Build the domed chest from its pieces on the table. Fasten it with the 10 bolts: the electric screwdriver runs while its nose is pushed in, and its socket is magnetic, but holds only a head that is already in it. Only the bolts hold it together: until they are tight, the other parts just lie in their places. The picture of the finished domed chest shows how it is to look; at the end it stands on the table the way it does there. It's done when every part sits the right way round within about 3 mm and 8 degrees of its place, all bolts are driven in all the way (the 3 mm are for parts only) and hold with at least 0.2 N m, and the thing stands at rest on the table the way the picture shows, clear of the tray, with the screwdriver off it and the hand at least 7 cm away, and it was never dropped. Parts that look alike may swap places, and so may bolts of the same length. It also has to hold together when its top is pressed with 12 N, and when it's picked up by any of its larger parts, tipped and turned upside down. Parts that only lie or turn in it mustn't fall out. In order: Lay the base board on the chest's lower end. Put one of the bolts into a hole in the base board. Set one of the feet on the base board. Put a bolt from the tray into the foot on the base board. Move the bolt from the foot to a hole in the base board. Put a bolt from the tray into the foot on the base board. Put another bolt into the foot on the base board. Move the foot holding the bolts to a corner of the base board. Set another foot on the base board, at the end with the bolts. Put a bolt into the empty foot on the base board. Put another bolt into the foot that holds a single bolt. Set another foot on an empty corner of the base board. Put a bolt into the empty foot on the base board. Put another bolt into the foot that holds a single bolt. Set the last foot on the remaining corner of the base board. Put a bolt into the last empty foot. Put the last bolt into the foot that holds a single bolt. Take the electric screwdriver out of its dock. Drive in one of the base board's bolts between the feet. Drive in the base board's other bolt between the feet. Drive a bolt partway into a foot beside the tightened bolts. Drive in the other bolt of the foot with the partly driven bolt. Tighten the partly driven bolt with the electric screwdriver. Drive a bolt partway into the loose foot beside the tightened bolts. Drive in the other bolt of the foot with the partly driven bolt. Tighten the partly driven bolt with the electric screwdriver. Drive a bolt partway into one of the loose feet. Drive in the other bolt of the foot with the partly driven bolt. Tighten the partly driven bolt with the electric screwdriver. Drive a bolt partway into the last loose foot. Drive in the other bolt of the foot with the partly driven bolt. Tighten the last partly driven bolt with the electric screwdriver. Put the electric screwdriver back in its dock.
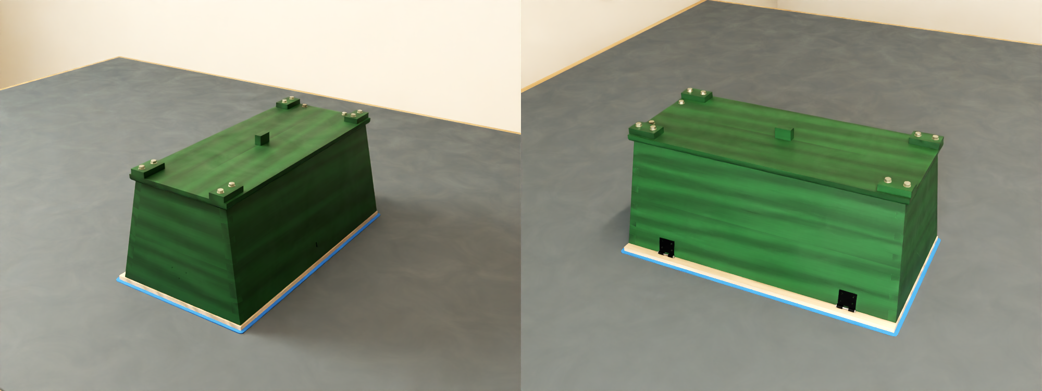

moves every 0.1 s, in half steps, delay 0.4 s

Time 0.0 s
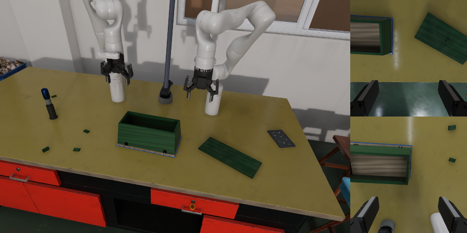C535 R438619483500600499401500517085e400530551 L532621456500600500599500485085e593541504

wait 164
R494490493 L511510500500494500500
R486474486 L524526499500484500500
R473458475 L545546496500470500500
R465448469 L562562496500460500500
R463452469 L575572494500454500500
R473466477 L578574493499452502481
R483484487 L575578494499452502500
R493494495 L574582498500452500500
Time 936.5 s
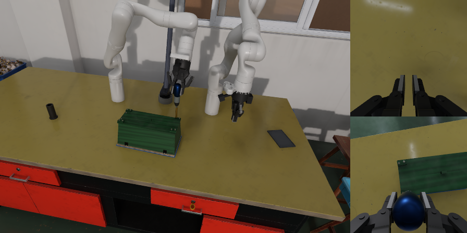C535 R508626482484590460407500538035e442549526 L576647460499600500498500600011e589529529

hold
R500500500500500500500
hold
hold
hold
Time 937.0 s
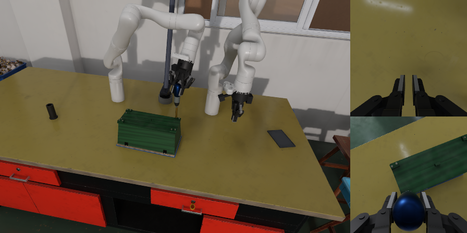C535 R508626482476590464418500557035e450553526 L576647460499600500498500600011e589529529

hold
hold
hold
hold
hold
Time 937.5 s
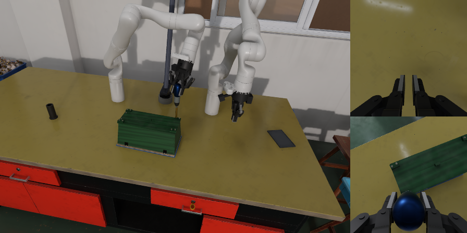C535 R508626482476590464418500557035e450553526 L576647460499600500498500600011e589529529

hold
hold
hold
hold
hold
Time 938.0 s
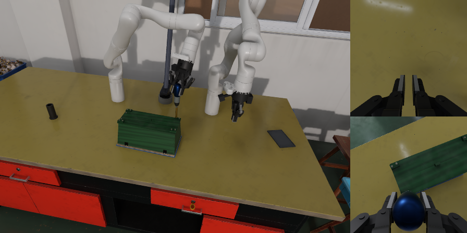C535 R508626482476590464418500557035e450553526 L576647460499600500498500600011e589529529

hold
hold
hold
hold
hold
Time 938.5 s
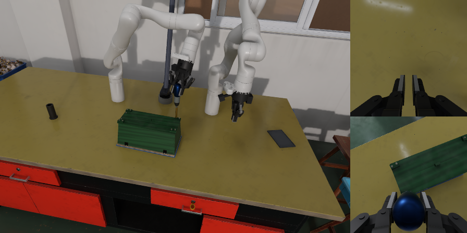C535 R508626482476590464418500557035e450553526 L576647460499600500498500600011e589529529

hold
hold
hold
hold
hold
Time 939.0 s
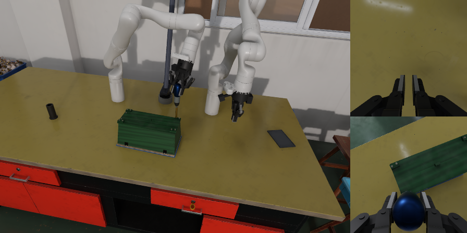C535 R508626482476590464418500557035e450553526 L576647460499600500498500600011e589529529

hold
hold
hold
hold
hold
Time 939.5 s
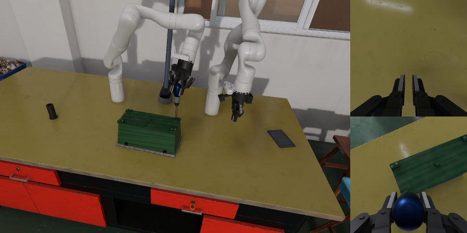C535 R508626482476590464418500557035e450553526 L576647460499600500498500600011e589529529

hold
hold
R500502500
R500504500e501506492
R499508502
R497512501
R497512501
R498512499
hold
R500510500
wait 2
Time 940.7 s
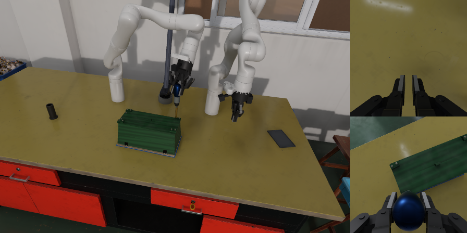C535 R508627482476590464418501557035e449553525 L576647460499600500498500600011e589529529

hold
R498510499
hold
R500510500
hold
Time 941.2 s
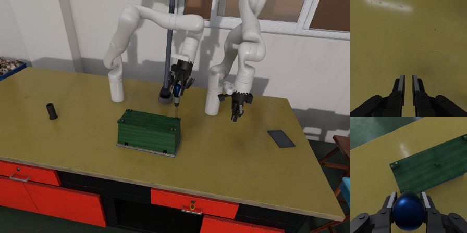C535 R508627482476590464418501557035e449553525 L576647460499600500498500600011e589529529

hold
R500510500
hold
R498508499
R498504499
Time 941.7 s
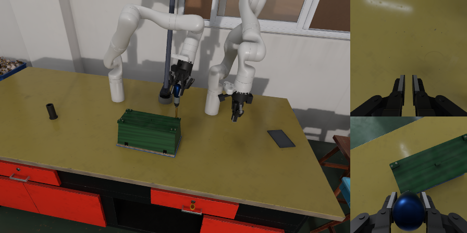C535 R508627482476590464418501557035e450553525 L576647460499600500498500600011e589529529

R498500499
R499500497
hold
R500502500
hold
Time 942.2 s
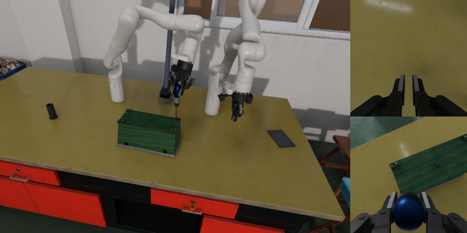C535 R508627482476590464418501557035e449553525 L576647460499600500498500600011e589529529

hold
hold
hold
hold
hold
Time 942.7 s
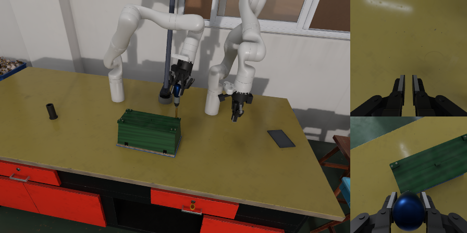C535 R508627482476590464418501557035e450553525 L576647460499600500498500600011e589529529

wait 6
R498500499
R501486498
R505468498
R517456496
R526464495
R521486495
R510496497
R504498500
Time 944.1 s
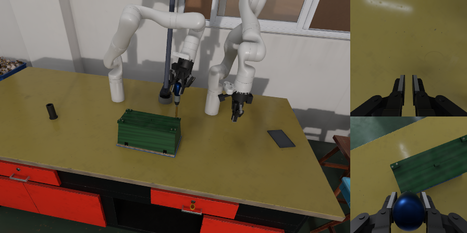C535 R508623482476590465418500557035e450553525 L576647460499600500498500600011e589529529

R502498501500500500500
R500498500
hold
hold
hold
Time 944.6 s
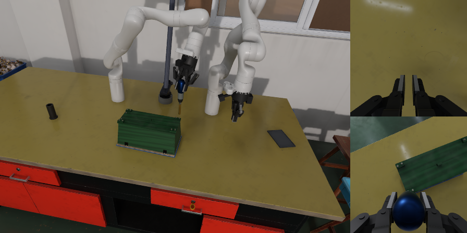C535 R512620481475590464418500557035e455555527 L576647460499600500498500600011e589529529

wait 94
R502508501
R504518500
R503522499
R500516500
R499508502
R500504500
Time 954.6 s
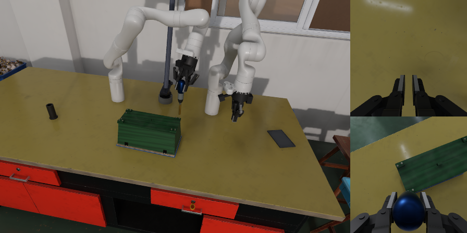C535 R512621481475590465418500557035e455555526 L576647460499600500498500600011e589529529

R500502500
R500502500
hold
R500500500
R500500500
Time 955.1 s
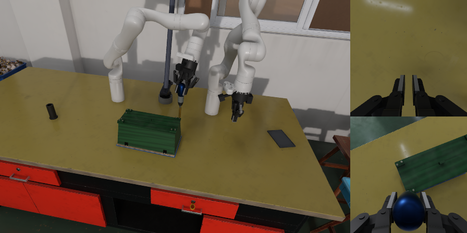C535 R512625481475590465418500557035e455556526 L576647460499600500498500600011e589529529

hold
R500502500
R502502501500498500500
R502502501500486500500
R502502501500470500500
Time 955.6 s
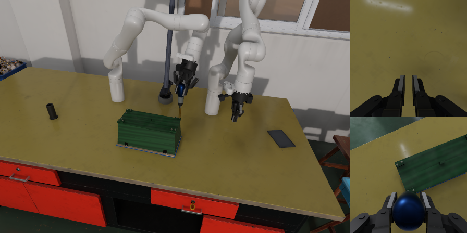C535 R512626481475590465418500557035e455556525 L576647460499600500498500600011e589529529

R500502500500462500500
R500502500500460500500
R501502498500460500500e450482491
R501502498500460500500
R501502498502460501500
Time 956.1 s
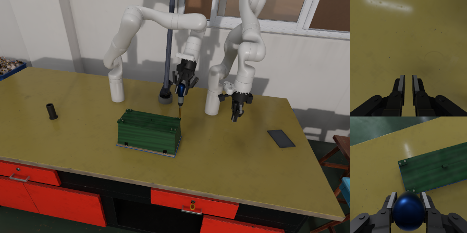C535 R513626481480590461411500545035e452554526 L576647460499600500498500600011e589529529

R500502500500460500500
R500502500500460500500
R500502500500460500500
R501502498502460501500
R501502498503460499500
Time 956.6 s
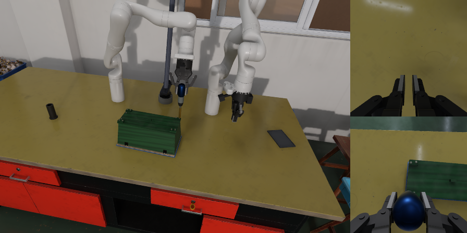C535 R513626481495590457401499510035e440549524 L576647460499600500498500600011e589529529

R501504498501460498500
R500504500500460500500e452506480
R500502500500460500500
R501504498500462500500
R501504498500476500500
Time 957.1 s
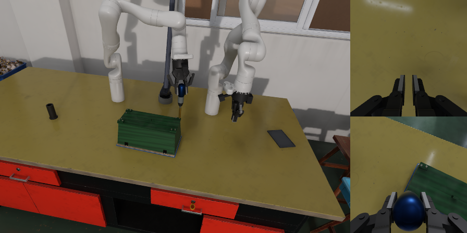C535 R514626481513590458405500470035e425546522 L576647460499600500498500600011e589529529

hold
hold
hold
hold
hold
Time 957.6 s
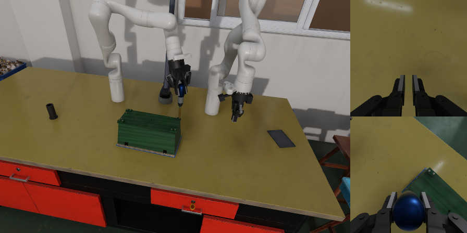C535 R514626481523590463415499447035e417548518 L576647460499600500498500600011e589529529

hold
hold
hold
R501504498501500498500
hold
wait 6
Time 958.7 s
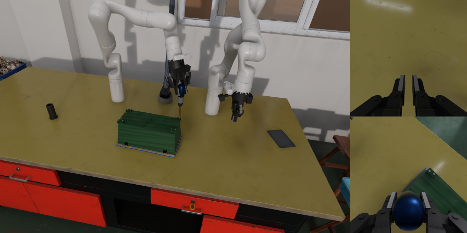C535 R514626481523590463416500446035e417548518 L576647460499600500498500600011e589529529

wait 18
R500498500500502500500
R501484498502506501500
R501474498502516501500
R501470498500530500500
R500478504500542500500
R499484502500548500500
R500486500500548500500
R500488500497548501500
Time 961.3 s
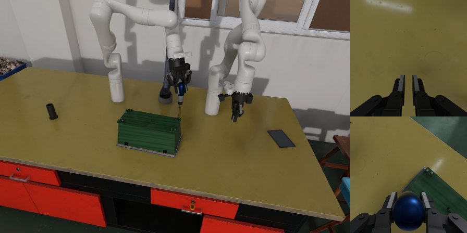C535 R514622481519591462410500456035e420547520 L576647460499600500498500600011e589529529

R499492502497548501500
R499496502500550500500
R498498499500550500500e558520501
R499500502500548500500
R499500502499548502500
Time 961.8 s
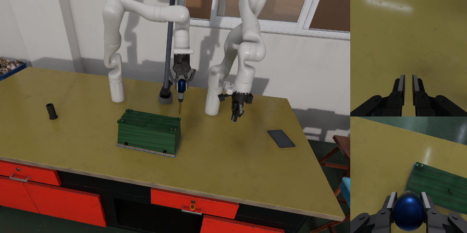C535 R513619481502590458400500494035e432546525 L576647460499600500498500600011e589529529

R500498500499548502500
R499500502497544501500
R499502502497534501500
R501504503497522501500
R500504500
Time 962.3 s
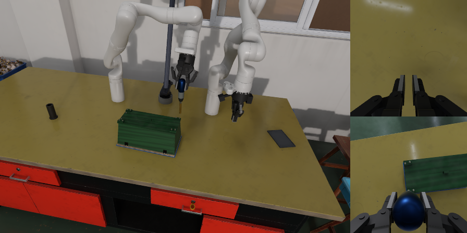C535 R513619481482591462409500542035e450552526 L576647460499600500498500600011e589529529

R502502501500502500500
hold
hold
hold
hold
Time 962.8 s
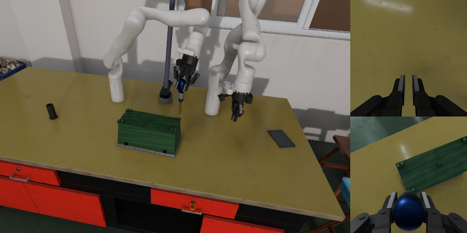C535 R513620481475590464418500557035e456555527 L576647460499600500498500600011e589529529

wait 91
R500500500
R498510499
R498520499
R499522497
R500514500
R498508499
R500504500
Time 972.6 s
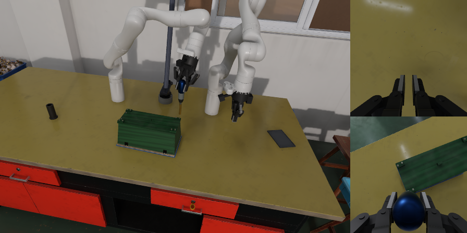C535 R513621481475590465418500557035e456556527 L576647460499600500498500600011e589529529

R500502500
hold
R500500500
R501500498
hold
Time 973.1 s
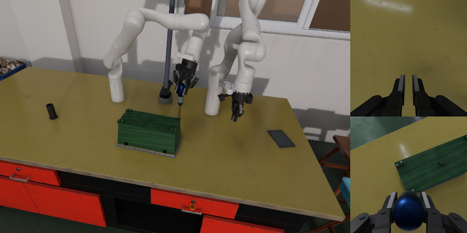C535 R512625481475590465418500557035e455556526 L576647460499600500498500600011e589529529

R498502499
R500500500
R500500500500496500500
R501500498500480500500
R501500498500466500500
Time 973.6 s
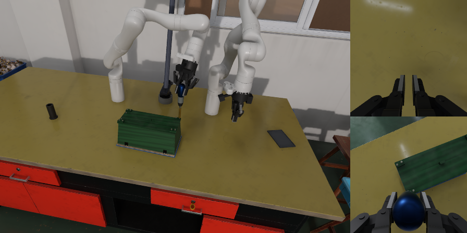C535 R512626481475590465418500557035e455556525 L576647460499600500498500600011e589529529

R501500498500460500500e452478492
R501500498498460499500
R502500501498460499500
R501500498500462500500
R501500498500460500500
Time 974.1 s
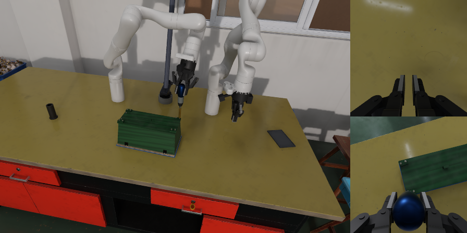C535 R513626480481590461410499543035e451554525 L576647460499600500498500600011e589529529

R500498500500460500500
R500498500498460499500
R500498500500460500500
R501498498500460500500
R503498499500460500500e453500484
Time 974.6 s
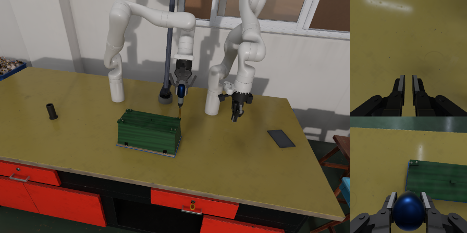C535 R513626480496590457400499508035e439549524 L576647460499600500498500600011e589529529

R502500501500460500500
R502500501500460500500
R500500500500460500500
R500500500500466500500
R500500500500480500500
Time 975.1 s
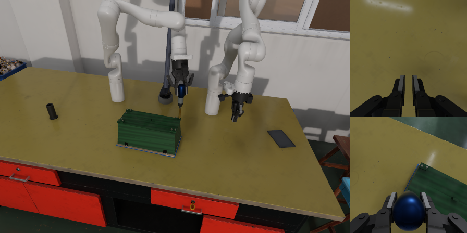C535 R514626481513590459405499468035e425547521 L576647460499600500498500600011e589529529

hold
R500500500500500500500
hold
hold
hold
